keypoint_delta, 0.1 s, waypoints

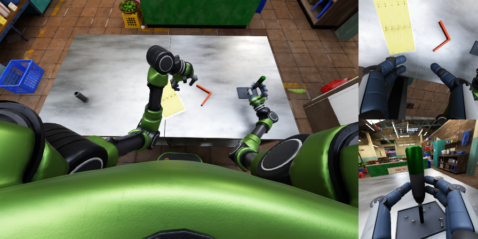R 514 693 508, 22 -5 97, 98 1 -22, 23, tips 0 -21 144, 12 19 145, -12 19 145. L 24 529 390, 8 98 17, 97 -12 20, 50, tips 0 34 145, 12 -33 146, -12 -33 146. Base. Camera 1577, 0 93 36, 100 0 0

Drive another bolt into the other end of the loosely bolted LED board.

R495500498514502498486502504t500517494i500486495m500485494 L500501500504499501495500499t500500500i500500500m500500500 B500500500
